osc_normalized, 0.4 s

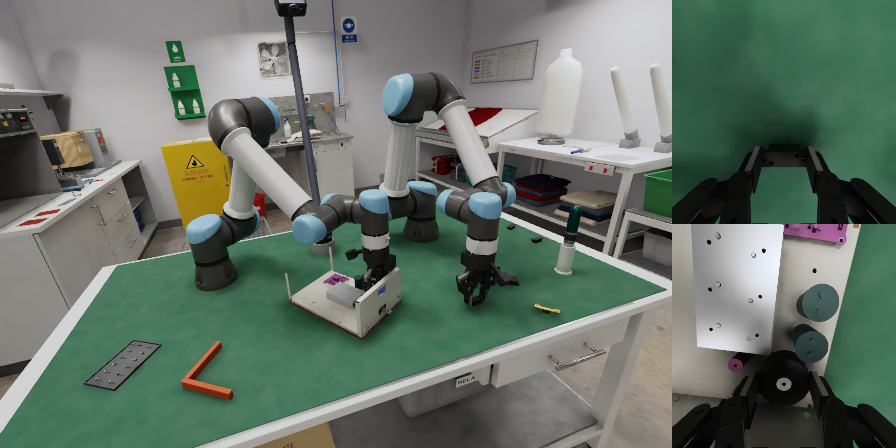R 425 57 812, 0 0 -100, -64 77 0, 54. L 536 314 790, 0 0 -100, 8 -100 0, 47. Camera 1167 -251 1360, -89 24 -38, 29 95 -8

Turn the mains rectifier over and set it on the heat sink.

[0.000, 0.000, 0.000, 0.000, 0.000, 0.000, -0.05, 0.004, 0.001, 0.101, 0.000, 0.000, 0.000, 0.13]
